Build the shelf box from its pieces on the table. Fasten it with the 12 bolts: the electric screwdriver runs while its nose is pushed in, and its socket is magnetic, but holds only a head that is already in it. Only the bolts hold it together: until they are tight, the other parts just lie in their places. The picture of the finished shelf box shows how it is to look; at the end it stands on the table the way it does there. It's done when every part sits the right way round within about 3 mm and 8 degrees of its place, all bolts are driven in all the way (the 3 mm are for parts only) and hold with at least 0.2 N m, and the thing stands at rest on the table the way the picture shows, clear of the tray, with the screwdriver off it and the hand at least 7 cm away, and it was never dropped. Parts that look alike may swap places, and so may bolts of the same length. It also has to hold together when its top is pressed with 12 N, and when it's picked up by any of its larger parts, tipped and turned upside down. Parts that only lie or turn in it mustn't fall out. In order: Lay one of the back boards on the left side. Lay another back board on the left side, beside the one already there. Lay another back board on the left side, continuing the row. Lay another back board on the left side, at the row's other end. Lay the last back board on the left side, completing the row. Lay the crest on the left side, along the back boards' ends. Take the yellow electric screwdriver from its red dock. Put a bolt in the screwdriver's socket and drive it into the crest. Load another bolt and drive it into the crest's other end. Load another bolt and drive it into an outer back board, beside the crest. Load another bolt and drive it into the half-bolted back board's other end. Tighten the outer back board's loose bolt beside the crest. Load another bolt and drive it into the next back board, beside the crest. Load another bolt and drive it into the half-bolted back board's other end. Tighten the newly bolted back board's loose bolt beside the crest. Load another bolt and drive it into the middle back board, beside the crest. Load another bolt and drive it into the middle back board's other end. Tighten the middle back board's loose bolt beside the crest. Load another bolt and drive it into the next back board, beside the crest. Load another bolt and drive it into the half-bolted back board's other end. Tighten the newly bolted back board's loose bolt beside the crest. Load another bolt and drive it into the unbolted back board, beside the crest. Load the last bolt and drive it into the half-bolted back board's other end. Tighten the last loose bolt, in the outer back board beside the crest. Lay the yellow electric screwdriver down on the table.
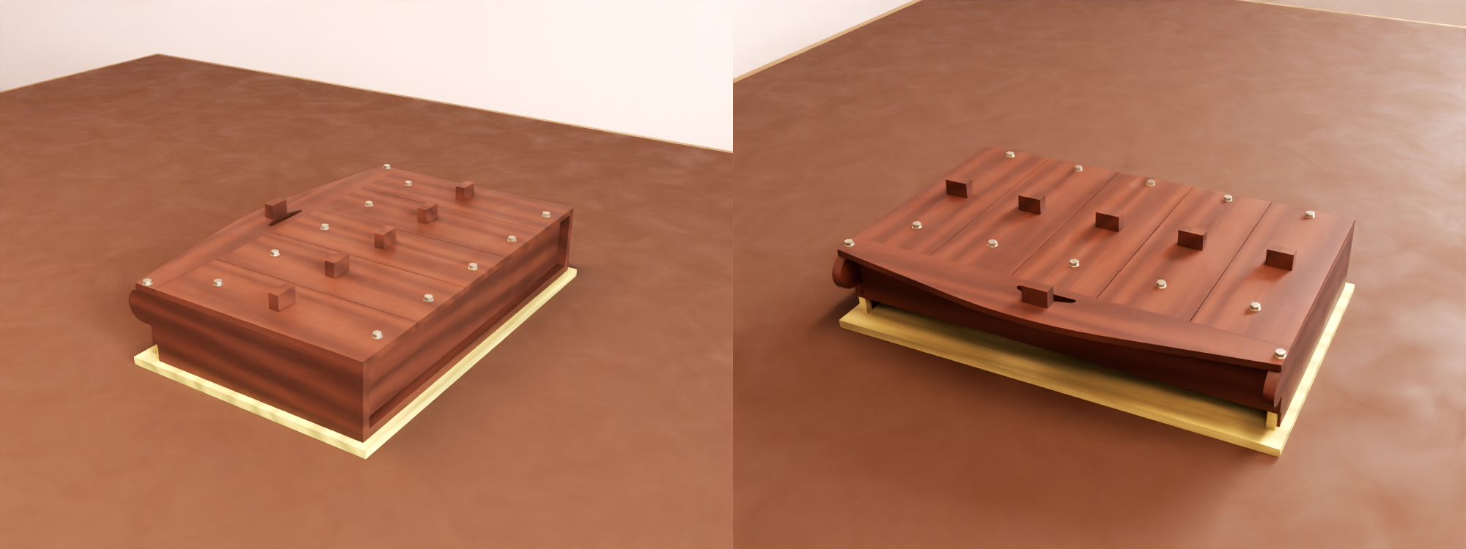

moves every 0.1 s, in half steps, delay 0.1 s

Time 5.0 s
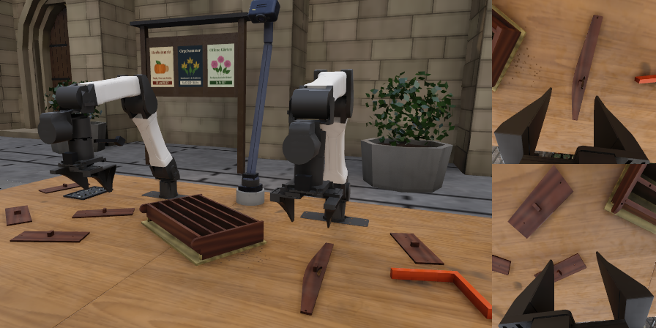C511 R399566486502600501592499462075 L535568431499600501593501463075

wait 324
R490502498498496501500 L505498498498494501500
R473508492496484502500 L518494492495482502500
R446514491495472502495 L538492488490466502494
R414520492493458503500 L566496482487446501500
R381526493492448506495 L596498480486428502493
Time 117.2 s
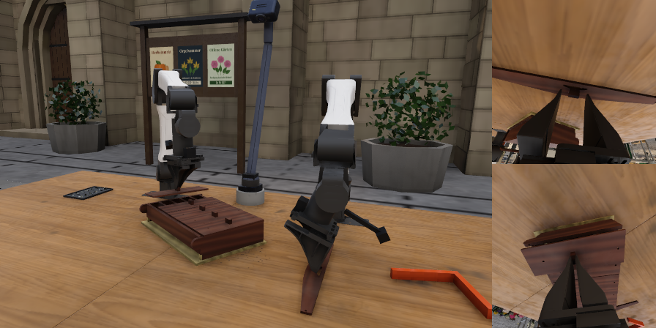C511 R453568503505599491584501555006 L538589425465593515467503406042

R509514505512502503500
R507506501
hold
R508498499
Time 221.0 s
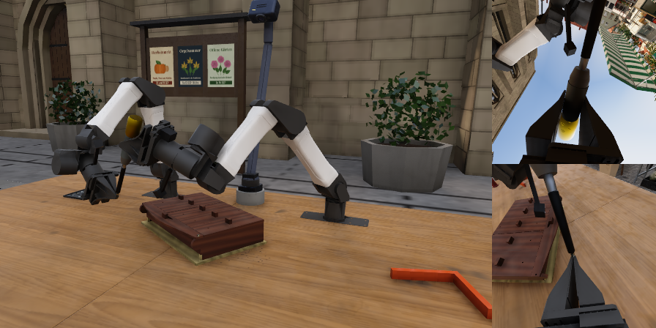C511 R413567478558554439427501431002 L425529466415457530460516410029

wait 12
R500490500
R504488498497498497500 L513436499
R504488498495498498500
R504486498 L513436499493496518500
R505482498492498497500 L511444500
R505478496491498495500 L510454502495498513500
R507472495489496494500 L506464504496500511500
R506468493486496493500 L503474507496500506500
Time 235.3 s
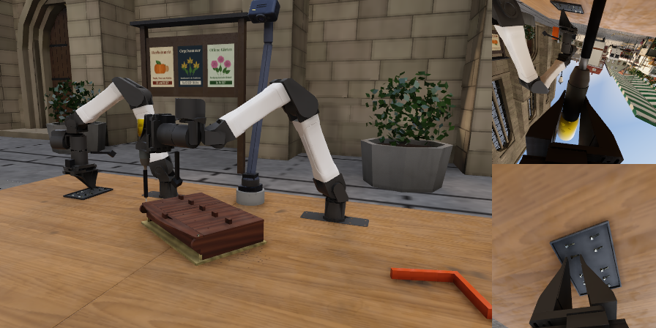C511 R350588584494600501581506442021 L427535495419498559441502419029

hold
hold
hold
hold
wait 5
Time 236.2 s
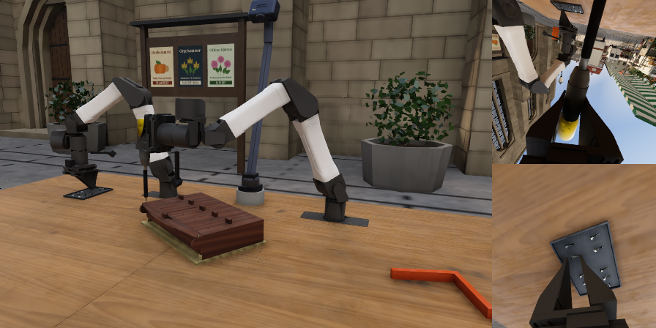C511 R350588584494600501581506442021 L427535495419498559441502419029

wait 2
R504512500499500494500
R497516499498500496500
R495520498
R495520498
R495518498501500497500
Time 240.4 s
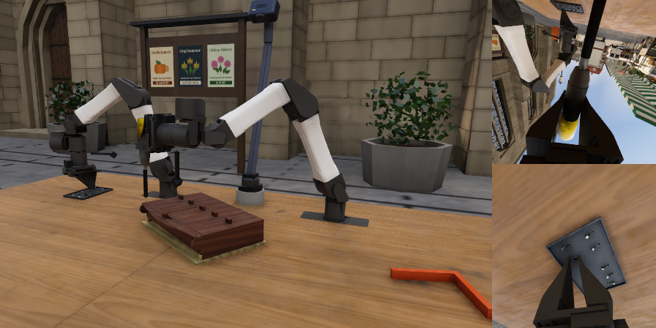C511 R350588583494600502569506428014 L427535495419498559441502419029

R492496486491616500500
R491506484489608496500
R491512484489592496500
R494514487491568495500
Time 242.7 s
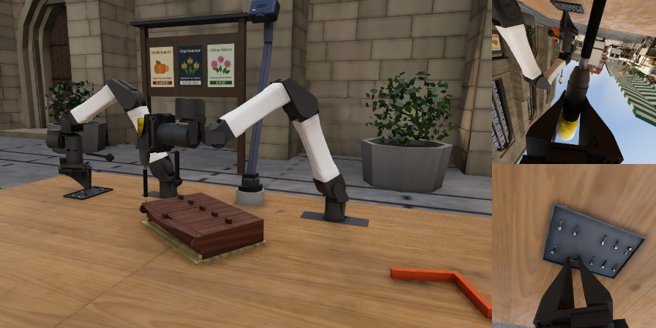C511 R348589581494600501508502400014 L427535495419498559441502419029

hold
R500506500
R500508500498504495500
R500512500
R502514499497504493500
R502514499
hold
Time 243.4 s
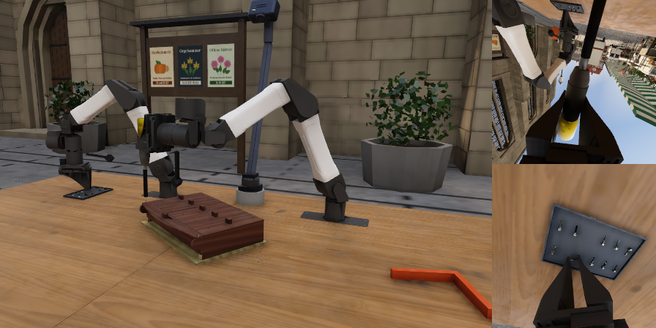C511 R348589581495600501508502400014 L427535495419498559441502419029

R499506498498504496507
hold
hold
hold
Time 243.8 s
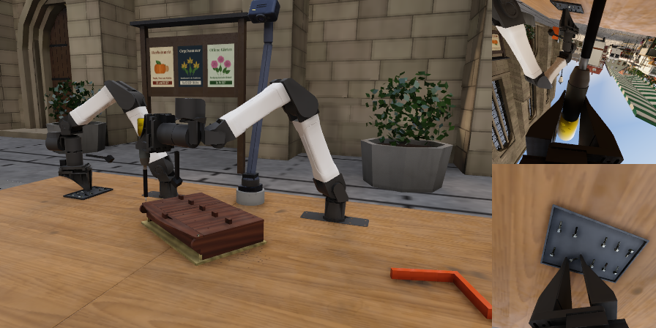C511 R348590581496600501508501400021 L427535495419498559441502419029

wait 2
R496498502497502499500
R492482501498502505500
R490472502500494509500
R493470503502478510500
R495468504503456512503
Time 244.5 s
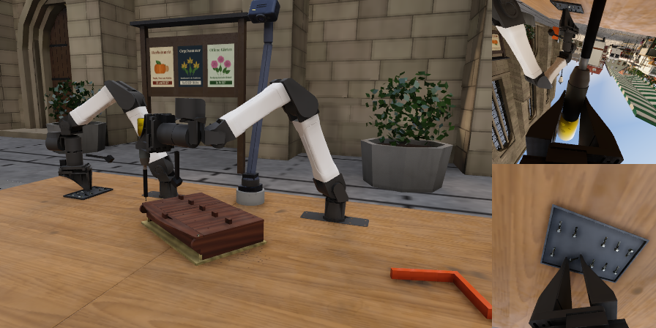C511 R348590581495600501508501400021 L427535495419498559441502419029

R495466509507428512500
R497470512509404511497
R499478512512382508500
R496486511515368504497
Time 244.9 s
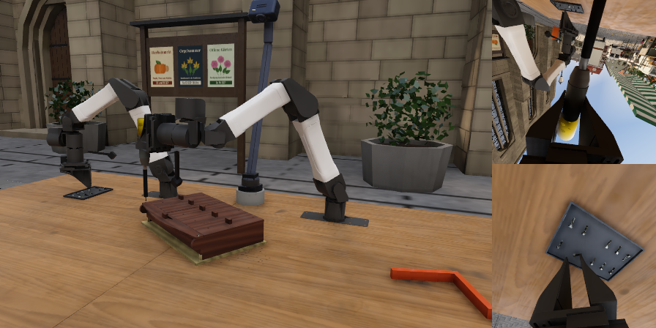C511 R348586582491600502533504406020 L427535495419498559441502419029

R492488508515360504500
R487488506517358504497
R483488501517358504500
R481488495517362504497
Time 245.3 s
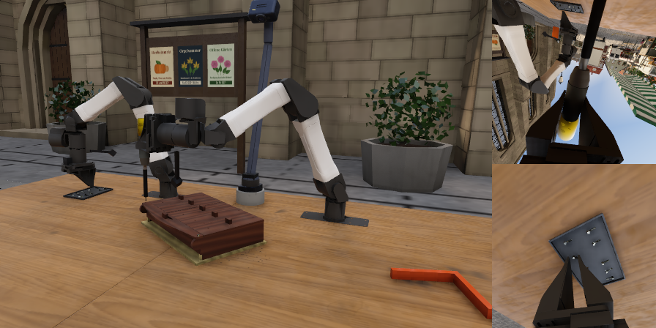C511 R349586583491600501579508439015 L427535495419498559441502419029

R480490489515370504500
R483492486514386503500
R487494486510410502500
R491500489509434500500
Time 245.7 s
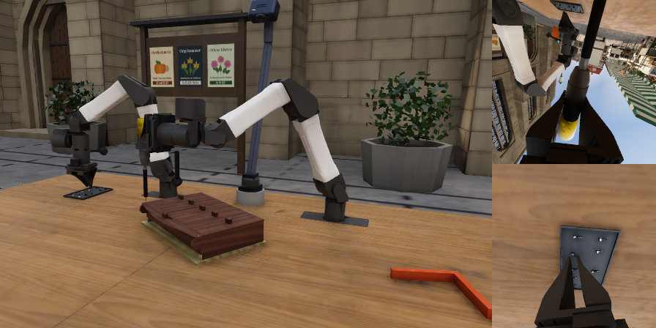C511 R348586581492600501599508489012 L427535495419498559441502419029

R497512493505460498500
R503518497505478496500
R502518499503488497500
R502514499
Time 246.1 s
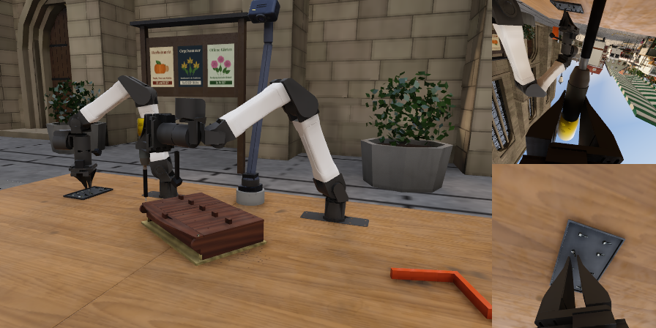C511 R348587580493600501599507508012 L427535495419498559441502419029

hold
hold
hold
hold
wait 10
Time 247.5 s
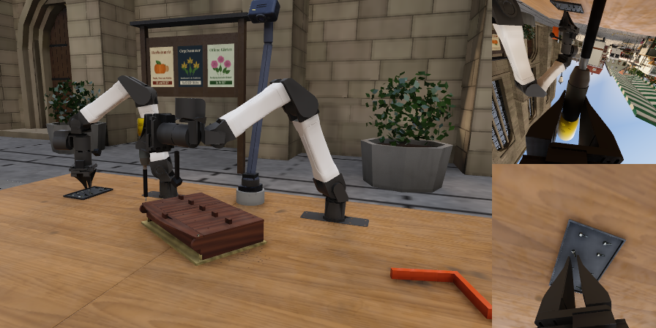C511 R348587580493600501599507509012 L427535495419498559441502419029

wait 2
R497514499
R492514497500498500500
R491518495499498498500
R493520494
R493520494
R495518493499498498500
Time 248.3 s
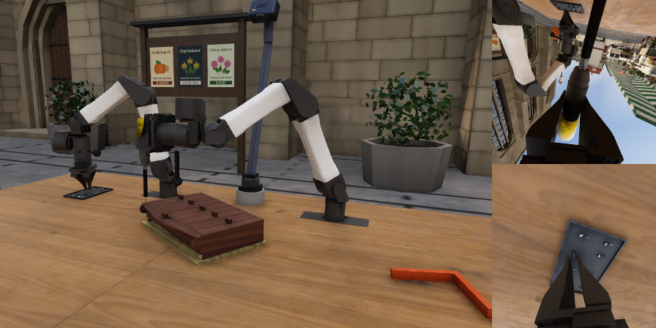C511 R348588580494600501599505509012 L427535495419498559441502419029

R495518493500498496500
R498520495
hold
hold
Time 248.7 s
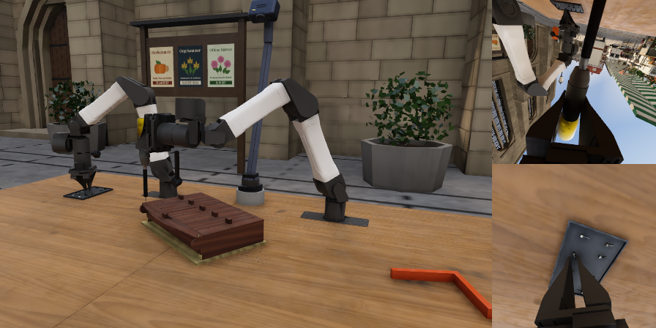C511 R348590580495600501599505509012 L427535495419498559441502419029

hold
hold
hold
hold
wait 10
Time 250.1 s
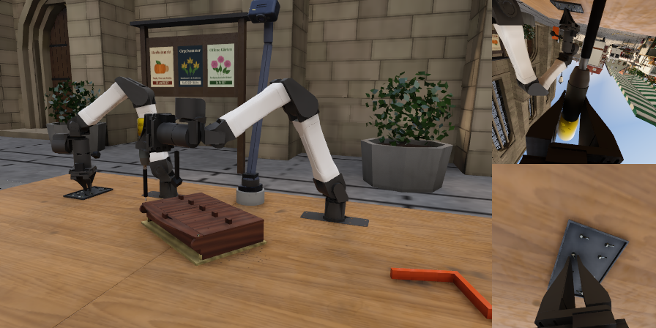C511 R348590580496600501599504509012 L427535495419498559441502419029

hold
hold
hold
hold
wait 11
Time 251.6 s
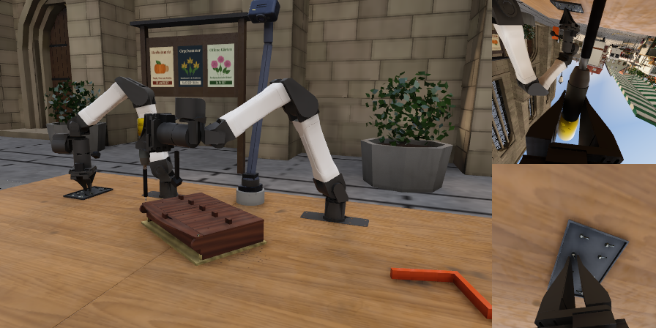C511 R348590580496600501599504509012 L427535495419498559441502419029

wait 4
R496510495499498498497
hold
R496512495499500498497
hold
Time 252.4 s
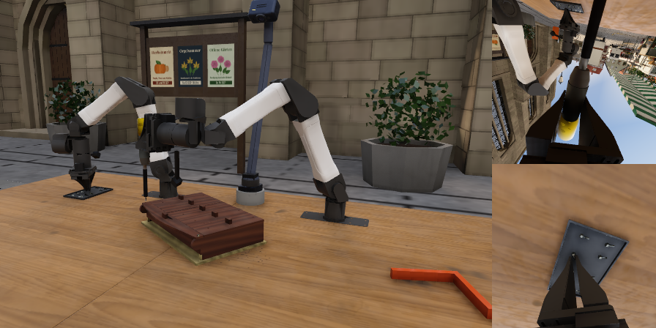C511 R348590580496600501599504509008 L427534495419498559441502419029

hold
hold
R496510495499498498497
R496508495500498500500
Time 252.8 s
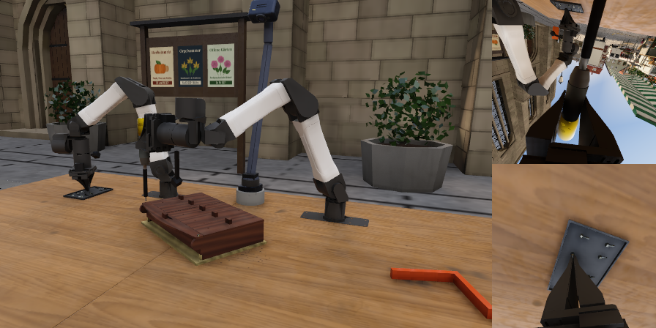C511 R348590580496600501599504509002 L427534495419498559441502419029

R494498496499500503500
R489482494500500509507
R493472488495506513500
R501466478490516513500
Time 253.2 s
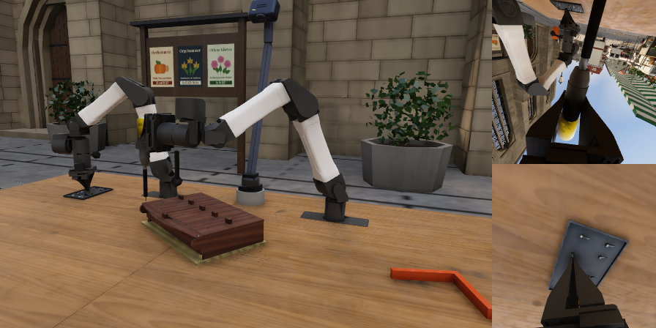C511 R348590579495600501599504509002 L427534495419498559441502419029

R516460456480532513500
R530462428469548509500
R550470395456564500500
R571480362444578487500
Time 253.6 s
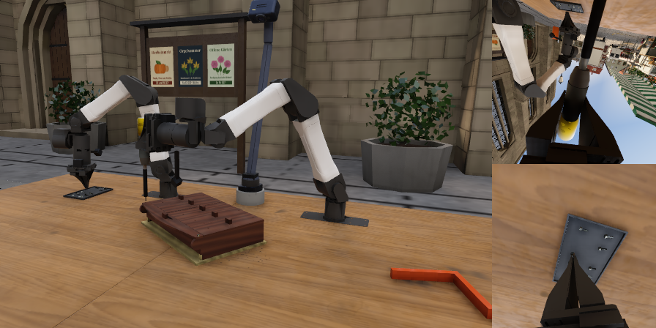C511 R348585577489599497599511501002 L427534495419498559441502419029

R588484343439586475500
R599482337437586466500
R605480340440582458500
R607476346446574452500
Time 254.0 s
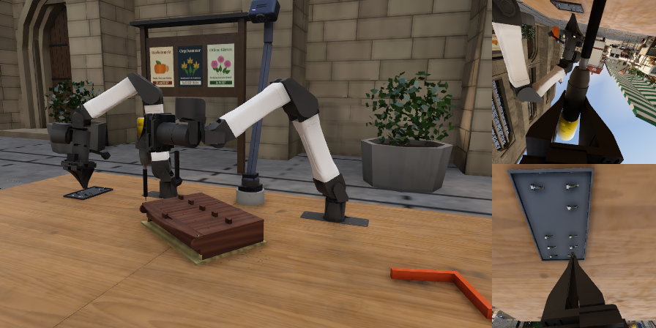C511 R355583559489597478595504470002 L427534495419498559441502419029

R610482353455564443500
R615494358466552436500
R623502363474542431500
R630506369480534426500
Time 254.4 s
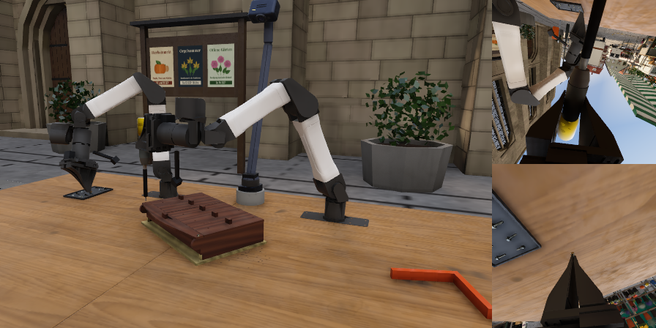C511 R367581539498591460582478447002 L427534495419498559441502419029

R637506379490528422500
R642502390495526419500
R648496398503524418500
R653488407510524417500
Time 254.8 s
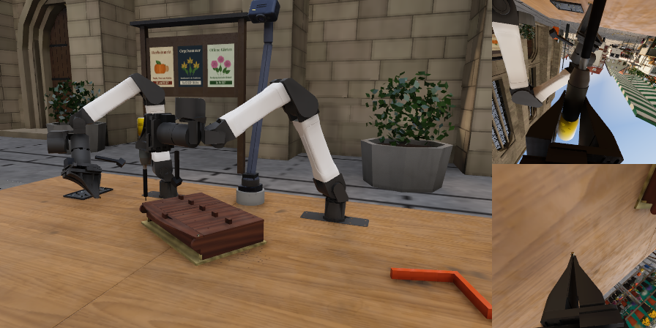C511 R382582521519586452567453443002 L427534495419498559441502419029

R654484417517524418500
R651482427524522420500
R643482442528518424500
R627484455529514433500
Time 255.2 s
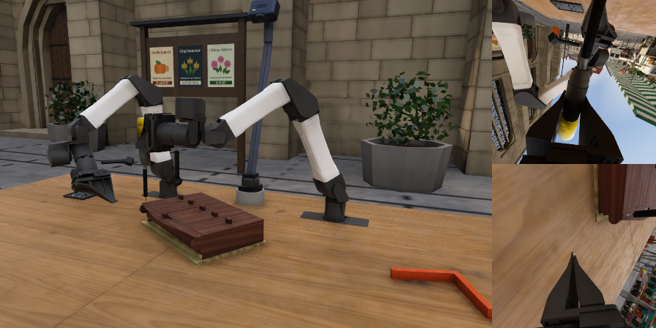C511 R402581509543578454547437438002 L427534495419498559441502419029

R606488469528510444500
R580492483524508459500
R556494493518506470500
R535498500513504479500
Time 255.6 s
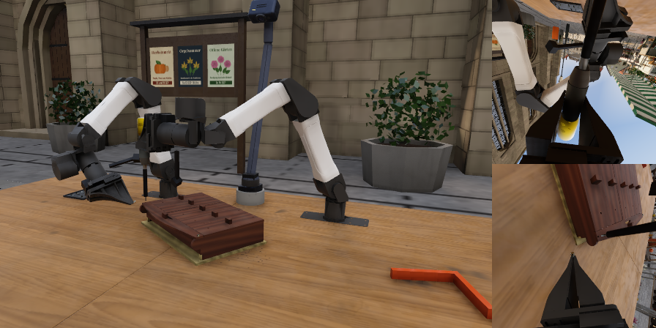C511 R417579502559570461531435430002 L427534495419498559441502419029

hold
R518502505508502488500
hold
hold
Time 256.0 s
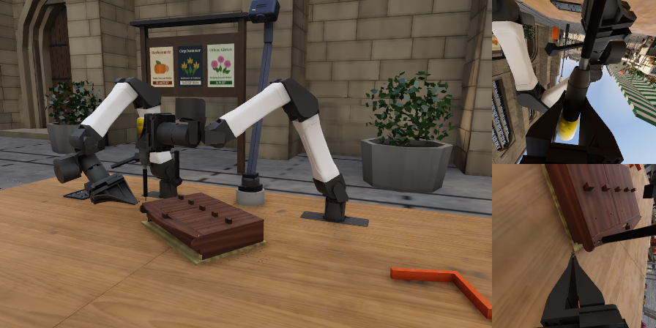C511 R419579502562569462527436428002 L427534495419498559441502419029

hold
hold
hold
hold
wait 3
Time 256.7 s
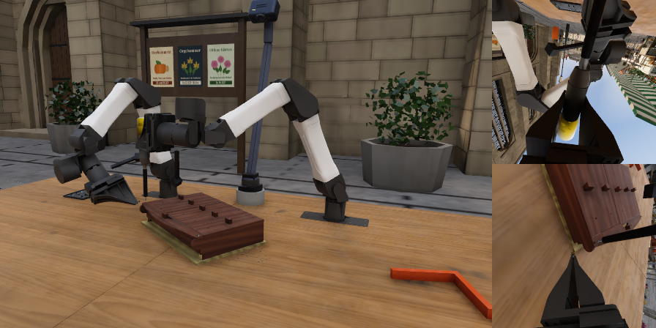C511 R419579502562569462527436428002 L427534495419498559441502419029

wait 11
R511500504504500494500 L496452500495498518500
R503498501501500497500 L486472504497496512500
R497496499498500501500 L480484504498496510500
L478486505
L480488504497496508500
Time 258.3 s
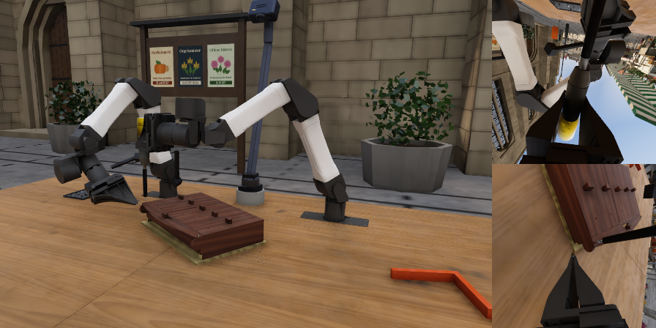C511 R419579502562569462527436428002 L426535495419498558442502419029

L481488506
L485484505
hold
hold
